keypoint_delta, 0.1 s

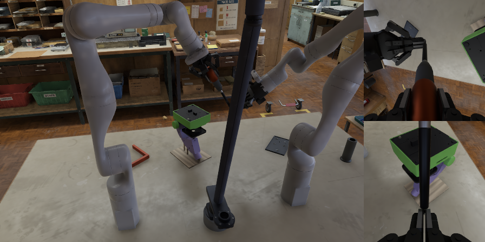R 226 540 1052, -74 67 2, 4 0 100, 2. L 110 382 1052, 49 82 29, -87 50 3, 34. Camera 813, -2 50 87, 100 3 0

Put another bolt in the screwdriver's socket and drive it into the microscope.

R499499500499499504499499495 L502505500531483497472517500
